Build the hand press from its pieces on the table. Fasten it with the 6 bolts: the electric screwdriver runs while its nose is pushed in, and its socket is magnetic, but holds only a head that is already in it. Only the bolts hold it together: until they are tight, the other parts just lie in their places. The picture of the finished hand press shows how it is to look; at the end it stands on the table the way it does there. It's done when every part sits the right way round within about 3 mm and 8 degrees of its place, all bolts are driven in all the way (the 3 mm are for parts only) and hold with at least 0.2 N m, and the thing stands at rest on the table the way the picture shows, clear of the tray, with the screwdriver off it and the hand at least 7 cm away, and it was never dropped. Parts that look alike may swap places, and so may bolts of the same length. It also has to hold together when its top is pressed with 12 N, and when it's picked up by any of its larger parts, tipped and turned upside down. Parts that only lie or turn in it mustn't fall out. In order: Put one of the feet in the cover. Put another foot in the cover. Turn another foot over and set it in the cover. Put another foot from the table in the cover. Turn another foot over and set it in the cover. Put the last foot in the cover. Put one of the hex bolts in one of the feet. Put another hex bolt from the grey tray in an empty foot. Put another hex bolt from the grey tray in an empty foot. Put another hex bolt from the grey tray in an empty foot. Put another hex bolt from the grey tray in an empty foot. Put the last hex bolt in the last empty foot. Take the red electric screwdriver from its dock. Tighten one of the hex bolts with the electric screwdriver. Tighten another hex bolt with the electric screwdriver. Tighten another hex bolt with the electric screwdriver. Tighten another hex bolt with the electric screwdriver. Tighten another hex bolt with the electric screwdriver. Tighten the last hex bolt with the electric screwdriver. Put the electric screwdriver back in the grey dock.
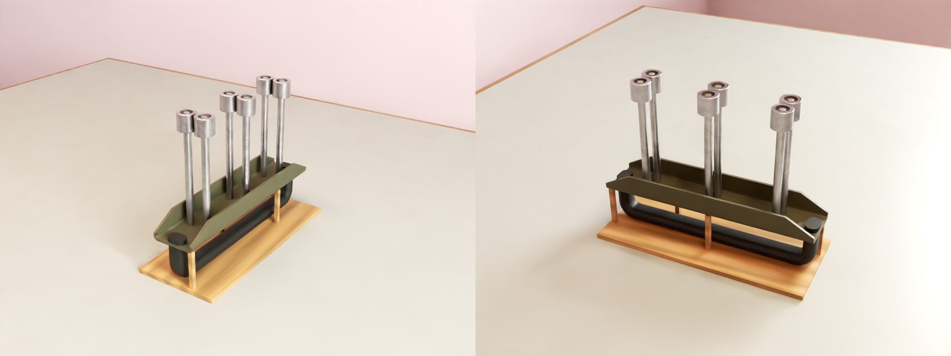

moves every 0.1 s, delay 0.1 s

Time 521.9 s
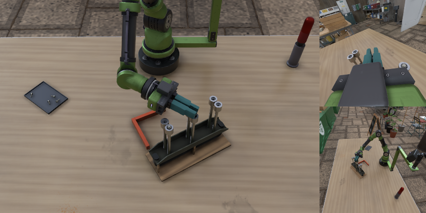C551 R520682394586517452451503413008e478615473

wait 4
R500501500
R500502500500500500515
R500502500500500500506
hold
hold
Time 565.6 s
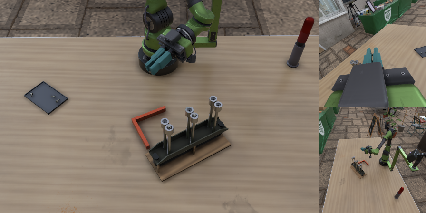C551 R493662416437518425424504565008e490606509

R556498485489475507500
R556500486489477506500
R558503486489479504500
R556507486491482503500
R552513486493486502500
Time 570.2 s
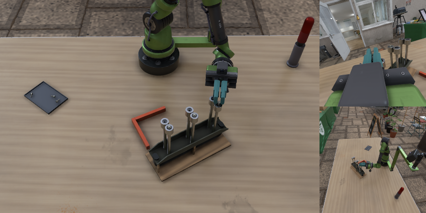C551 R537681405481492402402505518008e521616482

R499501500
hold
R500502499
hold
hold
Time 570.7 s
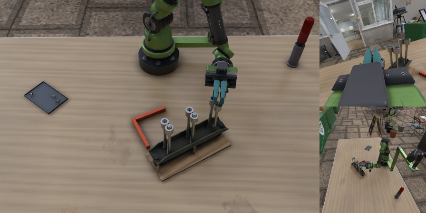C551 R537682405481492402402505519008e522616482

R500501500
hold
hold
R500502500
R500502500500500500514
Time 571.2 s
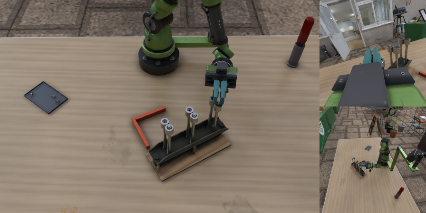C551 R537682405481491402402505519008e522616482

R500503500500500500506
hold
hold
R498503499500500500500
hold
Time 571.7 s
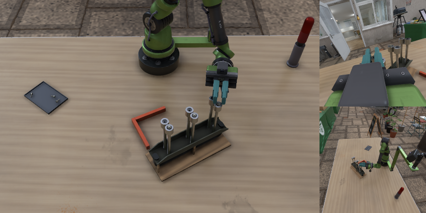C551 R537682405482491402402505518014e522616482

hold
hold
hold
hold
hold
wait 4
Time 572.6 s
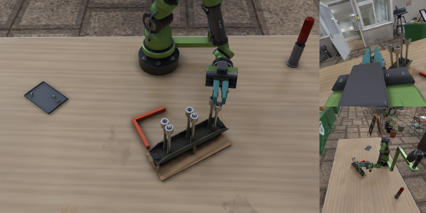C551 R537682405482491402402505518014e522616482

hold
hold
hold
hold
hold
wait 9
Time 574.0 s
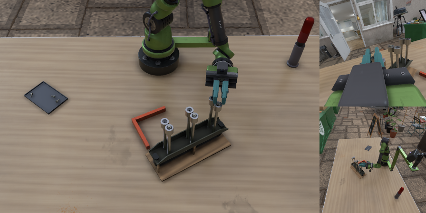C551 R537682405482491402402505518014e522616482

hold
hold
hold
hold
hold
hold
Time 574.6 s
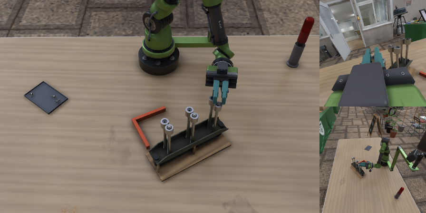C551 R537682405482491402402505518014e522616482

hold
hold
hold
hold
hold
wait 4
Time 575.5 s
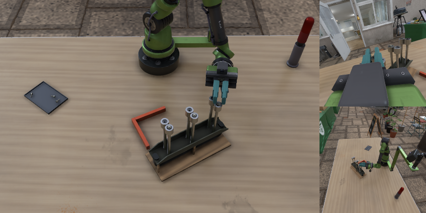C551 R537682405482491402402505518014e522616482

hold
hold
hold
hold
hold
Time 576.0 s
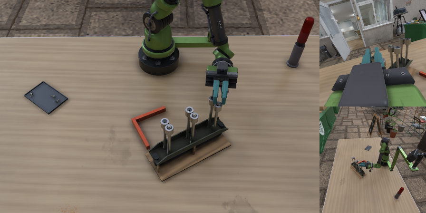C551 R537682405482491402402505518014e522616482

hold
hold
hold
hold
hold
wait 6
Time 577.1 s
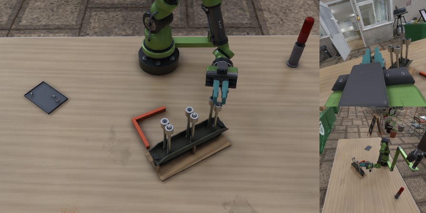C551 R537682405482491402402505518014e522616482

hold
hold
hold
hold
hold
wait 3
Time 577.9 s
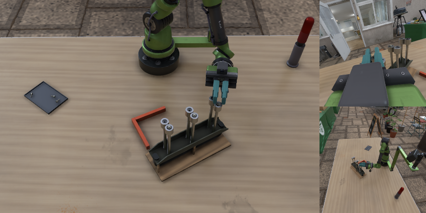C551 R537682405482491402402505518014e522616482

hold
hold
R498502500
R499500500
R499497500
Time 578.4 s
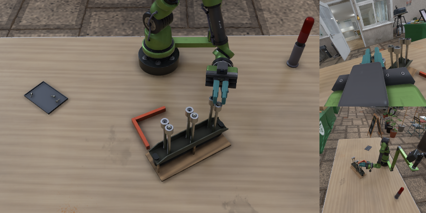C551 R537682405481491402402505518014e522616482

R499494500
R499490500
R498484500
R493476501501502500500
R482466502502504500500
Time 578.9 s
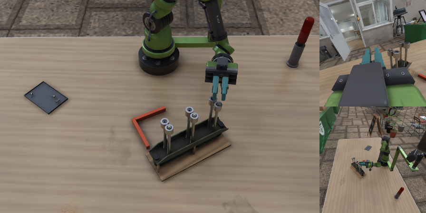C551 R536674405480492402402505519014e516612486

R470461504503507499500
R460464508504511498500
R455470513506515498500
R453473518509518497500
R454474521510519496500
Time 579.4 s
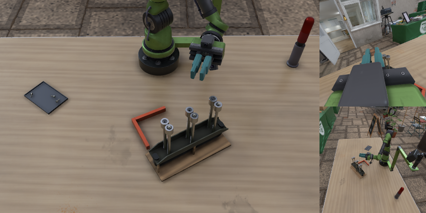C551 R512655412456505410410505544014e495606505

R454476521511520494500
R452478519512520493500
R450480515512518491500e475504522
R449484511512514491500
R448490507512509490500
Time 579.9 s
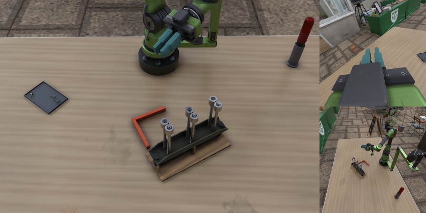C551 R489645419435528429427504568014e480608519

R447496504511505490500
R448501502510500491500
R448505501510496491500e476512520
R448508500509493492500
R450512500509490492500
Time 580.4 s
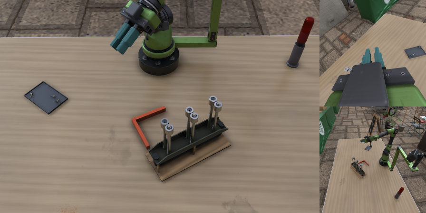C551 R460646420443552436427502568014e469613530

R451516502509488493500e471517515
R452519504509487494500
R452521504509486495500e467521508
R451521505509486495500
R451521508509487496500e468523502
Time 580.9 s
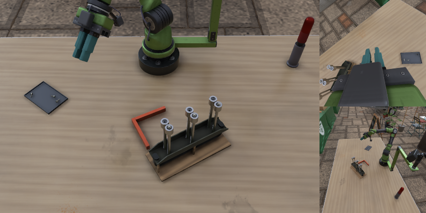C551 R431658422468570436411502546014e452623536

R452521511509489497500
R455522513509490497500
R458524517508493497500e480519501
R459527521508495498500
R461530523508497498500
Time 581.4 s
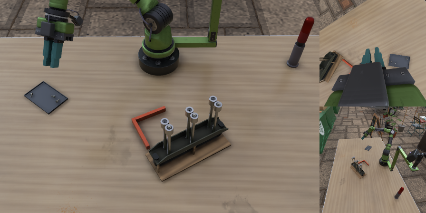C551 R407671431481581444406501533014e440634537

R465533522507500498500
R469538520507502498500
R473544519507504498500e490513501
R480548517507505498500
R488550516506506499500
